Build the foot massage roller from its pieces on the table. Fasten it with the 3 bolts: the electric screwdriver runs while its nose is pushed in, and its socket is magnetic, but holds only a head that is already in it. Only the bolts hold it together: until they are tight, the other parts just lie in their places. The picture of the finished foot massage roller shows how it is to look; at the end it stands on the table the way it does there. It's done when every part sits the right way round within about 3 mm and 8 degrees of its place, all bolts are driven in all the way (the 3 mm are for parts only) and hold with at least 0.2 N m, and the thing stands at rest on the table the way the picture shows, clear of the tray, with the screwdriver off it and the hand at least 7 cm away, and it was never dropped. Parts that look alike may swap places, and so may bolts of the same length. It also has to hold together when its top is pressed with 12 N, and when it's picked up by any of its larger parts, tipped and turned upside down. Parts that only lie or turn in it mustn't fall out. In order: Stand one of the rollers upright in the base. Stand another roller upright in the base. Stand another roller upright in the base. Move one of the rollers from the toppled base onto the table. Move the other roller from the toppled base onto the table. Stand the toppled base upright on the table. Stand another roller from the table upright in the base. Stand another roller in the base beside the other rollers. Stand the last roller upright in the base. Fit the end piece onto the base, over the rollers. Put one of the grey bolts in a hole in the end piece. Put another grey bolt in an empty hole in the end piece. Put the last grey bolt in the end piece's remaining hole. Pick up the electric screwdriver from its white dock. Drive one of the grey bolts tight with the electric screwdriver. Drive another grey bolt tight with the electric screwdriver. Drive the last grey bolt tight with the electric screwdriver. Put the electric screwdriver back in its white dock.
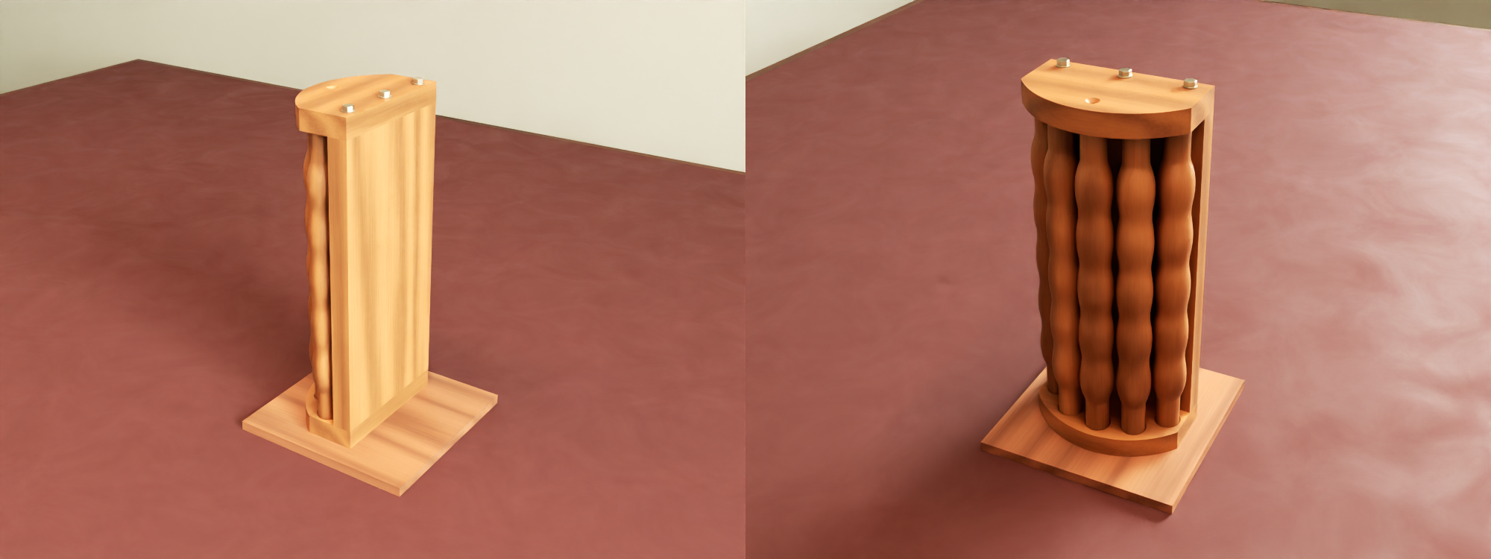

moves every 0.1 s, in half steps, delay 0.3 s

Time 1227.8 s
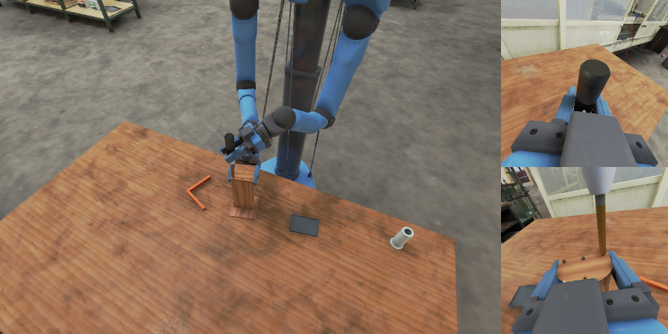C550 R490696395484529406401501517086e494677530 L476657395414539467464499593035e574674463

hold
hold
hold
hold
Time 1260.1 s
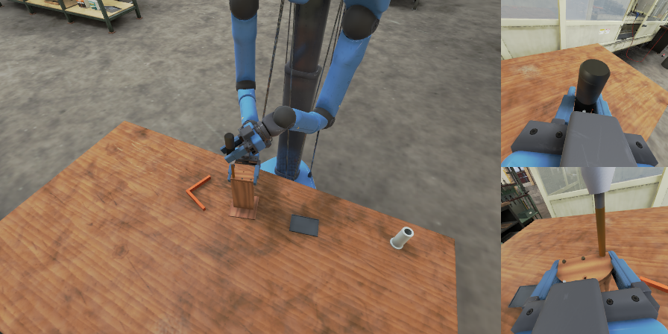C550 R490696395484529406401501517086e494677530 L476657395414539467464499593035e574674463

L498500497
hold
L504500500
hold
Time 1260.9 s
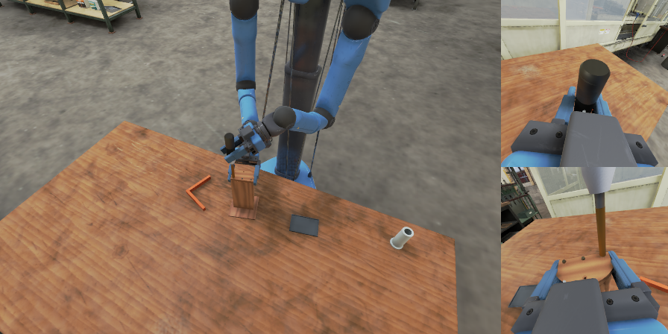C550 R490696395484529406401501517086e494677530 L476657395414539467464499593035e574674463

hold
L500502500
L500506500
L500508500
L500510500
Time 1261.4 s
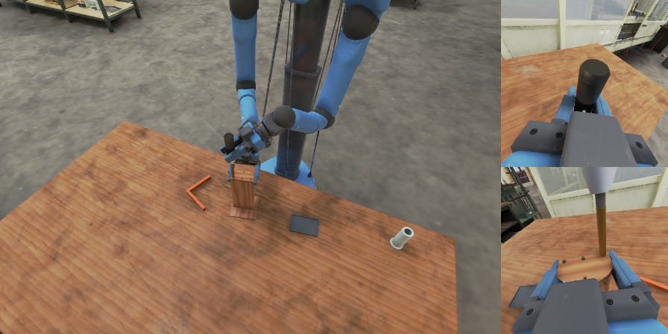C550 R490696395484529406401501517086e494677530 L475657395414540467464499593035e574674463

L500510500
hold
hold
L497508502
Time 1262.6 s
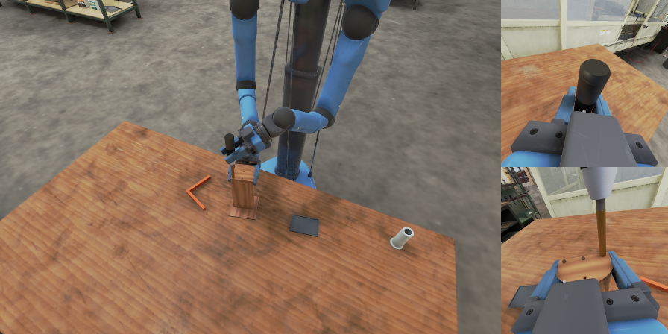C550 R490696395484529406401501517086e494677530 L475658395414539466463500593035e575674463

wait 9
L500504500
L500500500
L498490501
L498478501
L501464502
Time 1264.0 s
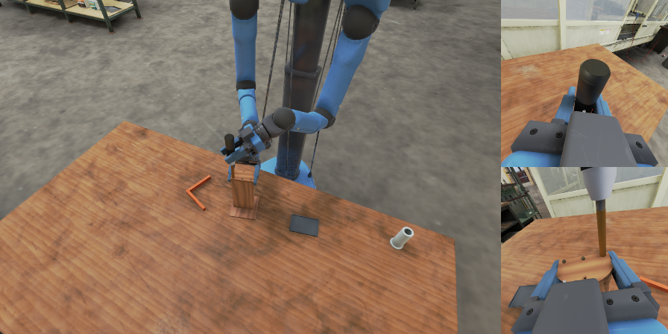C550 R490696395484529406401501517086e494677530 L476658395414539467464499593035e575674463

R500500500500500500514 L502460503
R500500500500498500504 L501468502
R500500500500498500508 L500480500
L500490500
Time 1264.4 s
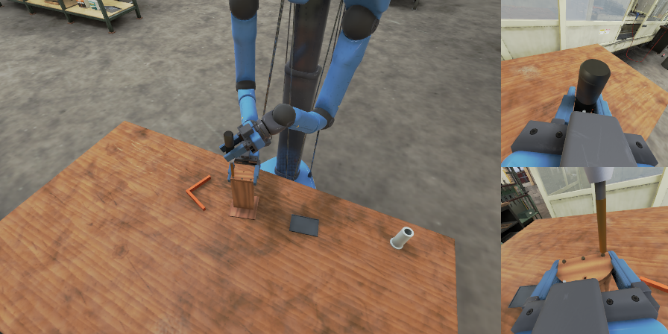C550 R490696395484529406401501517086e494677530 L475654395414540467464499593035e573674462

hold
R503496508
R505490518
R506482532
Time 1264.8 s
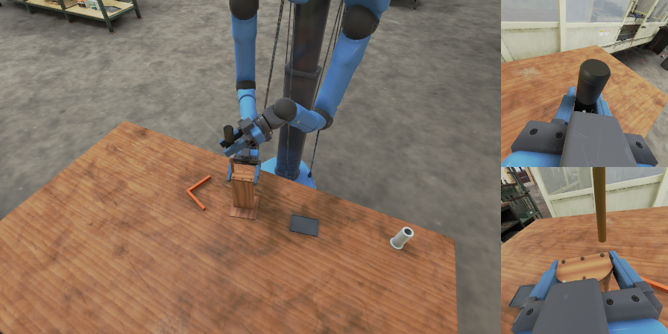C550 R490696395485529406401501516094e494677530 L475650396414540467463499593035e571673460

R507474545
R509470551
R507470552
R508476542
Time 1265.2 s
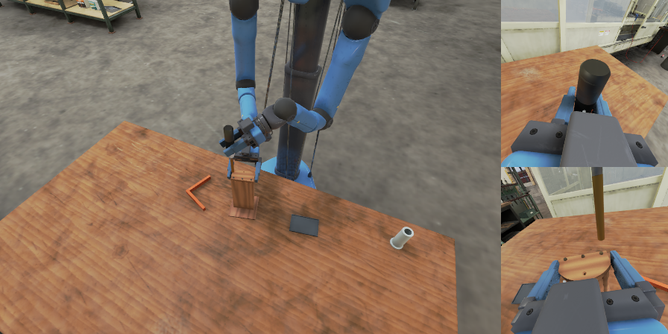C550 R491693400485529406401501516094e493677536 L475650395414540467463499593035e571673460

R506484527
R503492512
hold
hold
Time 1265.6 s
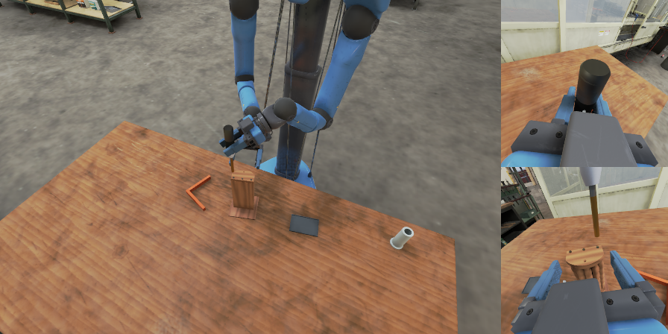C550 R492687411485529406401501516094e492675545 L475649396414540467463499593035e571673460

hold
hold
hold
hold
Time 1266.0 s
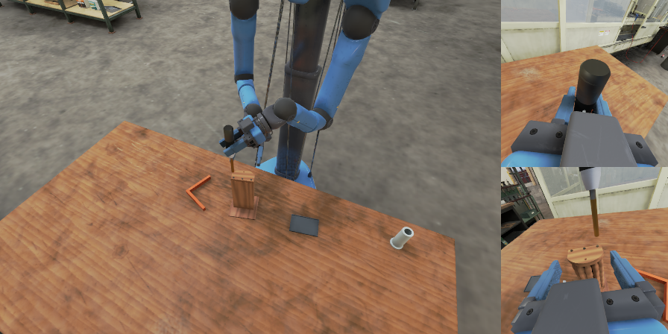C550 R493687411485529406401501516094e491675545 L475650395414540467463499593035e571673460

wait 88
R500498504 L503498498
R501494513500502500500 L511496495500498500500
R504486526 L523494492500492500500
R508480542502502499500 L542494488498486501500
R511474559502504499500 L559494481499480503500
R514468574500504500500 L575494473499474503500
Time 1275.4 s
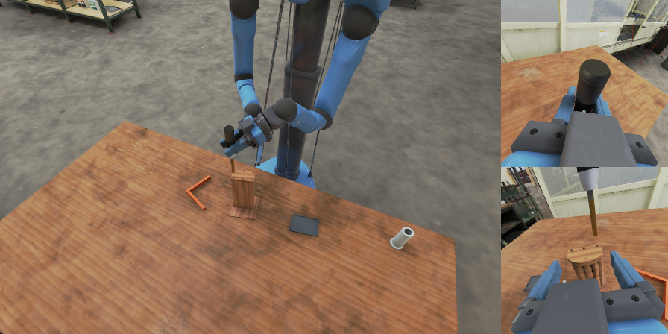C550 R493686412485529406401501516094e491675546 L476649395415540466463499593035e572673460

R515466576500504500500 L588496468497468502500
R514468567500504500500 L599500466497466502500
R512476552500504500500 L605506464498464501500
R509484532 L605510464498462501500
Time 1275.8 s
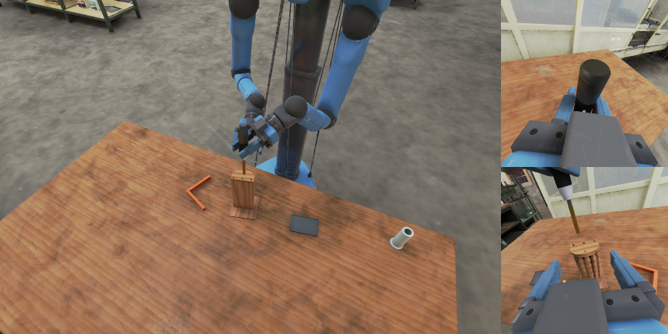C550 R495681425483531406402501519094e486672556 L489648390420538454450499586035e577675464

R505490516 L606514466498462501500
R502496506 L606516466497464499500
L609518466499464498500
L612520467499464498500
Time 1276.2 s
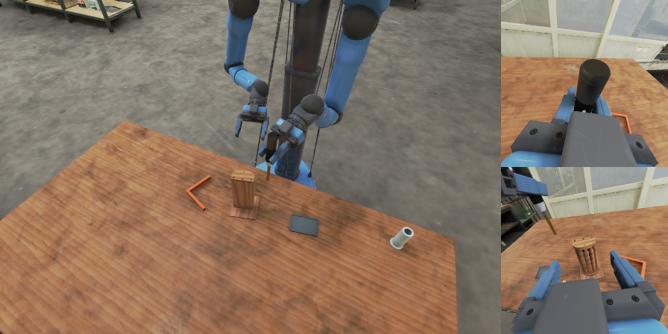C550 R498675437481531407402501521094e477668563 L515650382437536431426499567035e588677476

L610520468499464498500
L606522468500466500500
L604522470500466500500
L607522470499464498500
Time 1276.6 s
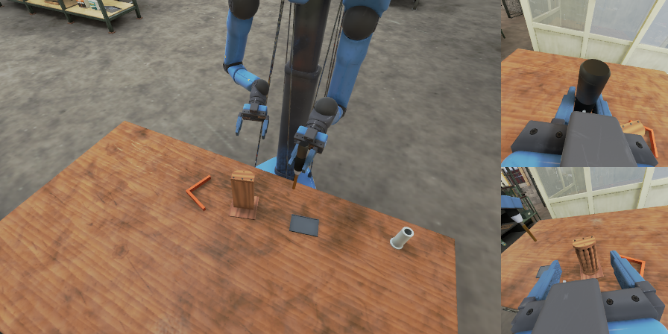C550 R498675437481531407402501521094e477668563 L536653376455535418413500549035e592677482

L608522472499466498500
L608522472499466498500
L607522470502466499500
L605522471502466499500
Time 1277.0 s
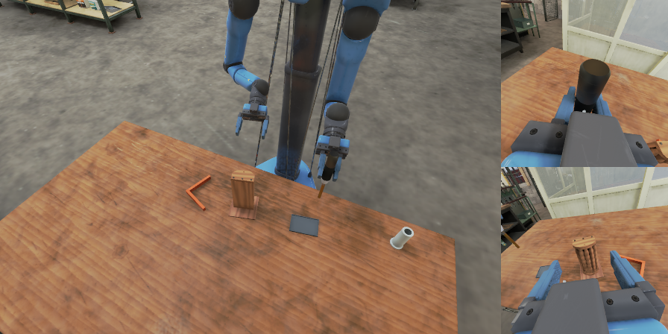C550 R498675437481531407402501521094e477668563 L560658369477535409403501525035e593677488

L607524475502466499500
L608524479502468499500
L609524478501468497500
L611526477501466497500
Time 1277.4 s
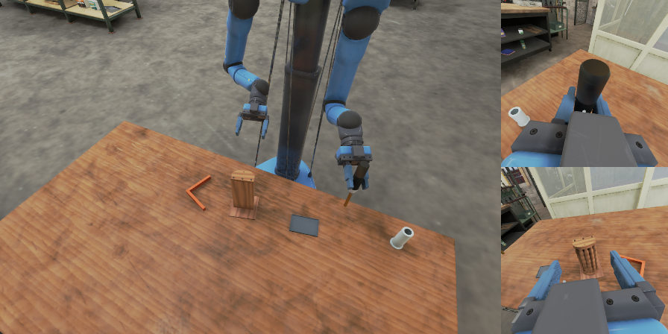C550 R498675437481531407402501521094e477668563 L586664362503535406400501497035e591677488

L610526475502466499500
L608526476503466501500
L606524477502468499500
L600522479502470499500
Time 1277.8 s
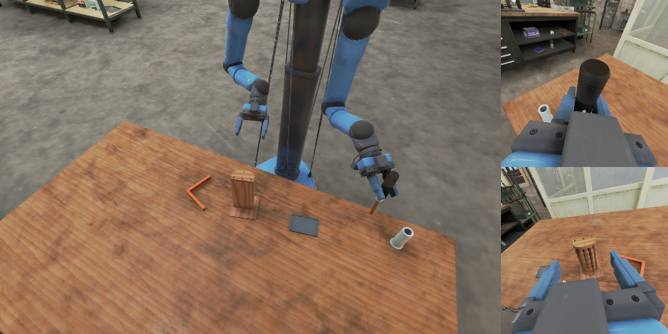C550 R498675437481531407402501521094e477668563 L607669358523535409403502476035e591677484

L588522482500472500500
L571522485500478500500
L553528490503484501500
L533540493503488501500
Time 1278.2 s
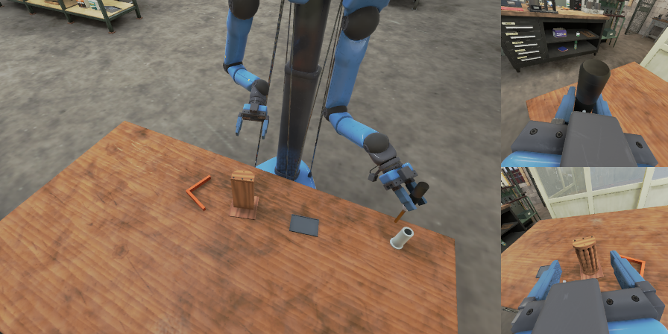C550 R498675437481531407402501521094e477668563 L630674353543536417411503454035e591677475

L517554496
L506562498
L500562500
L498558501
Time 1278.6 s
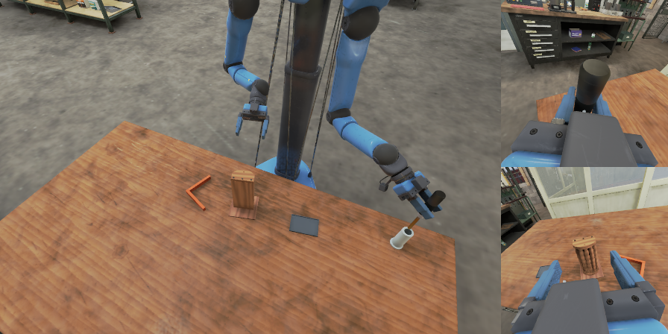C550 R498675437481531407402501521094e477668563 L643683350554537424418503443035e593677470

L497546502
L498530501
L498514501
L501504502
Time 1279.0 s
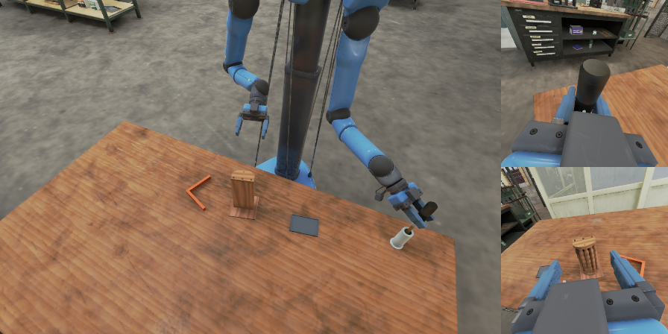C550 R498675437481531407402501521094e477668563 L643696350553537424418503443035e593677471

hold
hold
hold
hold
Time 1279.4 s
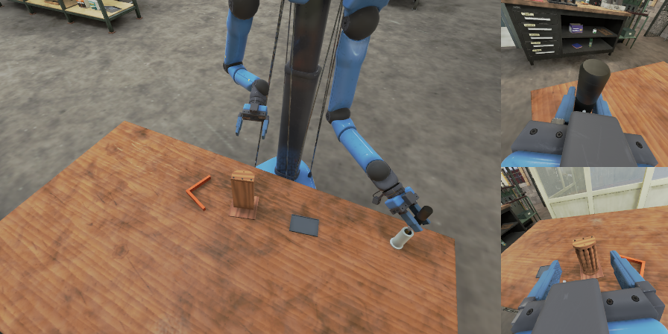C550 R498675437481531407402501521094e477668563 L643700350553537424417503444035e593677471

hold
hold
hold
hold
L498498501
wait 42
L500502500
L500506500
L500512500
L497516499
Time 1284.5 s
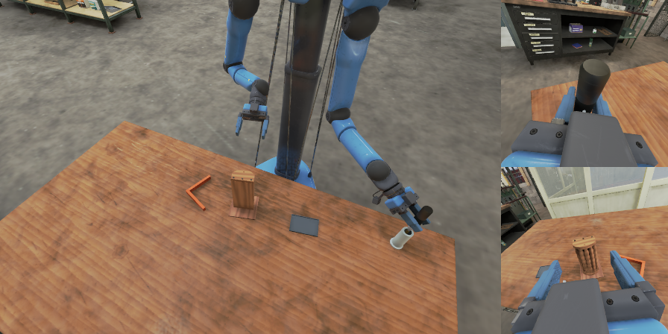C550 R498675437481531407402501521094e477668563 L643700350553537424417503444035e593677470

L500516500
L500514500
L501510502
L501510502
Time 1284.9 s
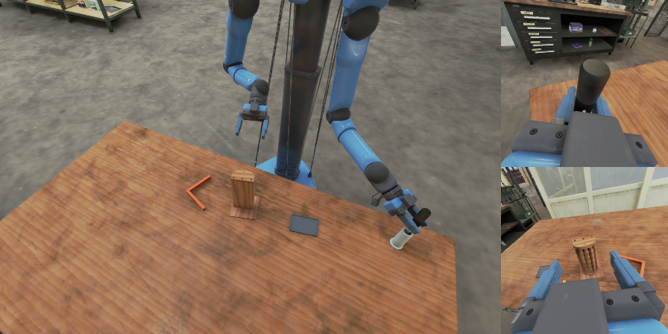C550 R498675437481531407402501521094e477668563 L643704349553537424417503444035e593677470

hold
L500502500
hold
L498498501
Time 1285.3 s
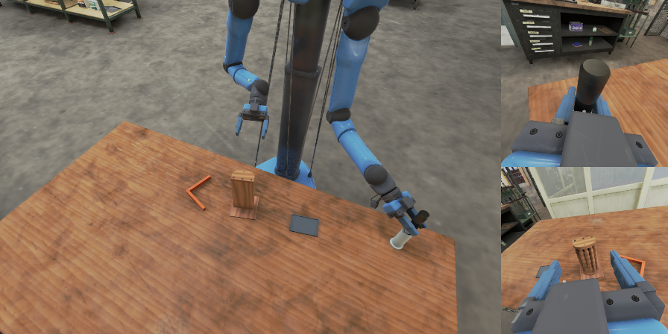C550 R498675437481531407402501521094e477668563 L643706349553537424417503444035e593677470

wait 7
L500498500500500500515
L500498500500500500505
hold
hold
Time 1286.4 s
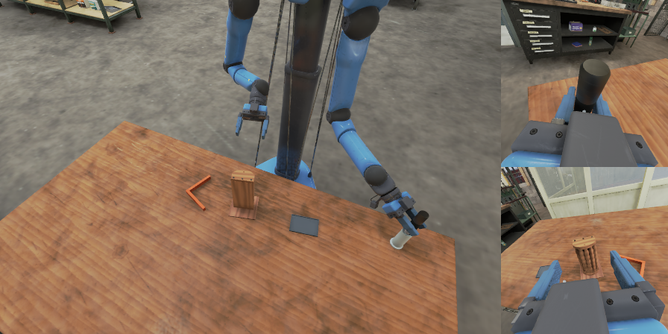C550 R498675437481531407402501521094e477668563 L643706349553537424417503444035e593677470

L498502501500500500511
hold
hold
hold
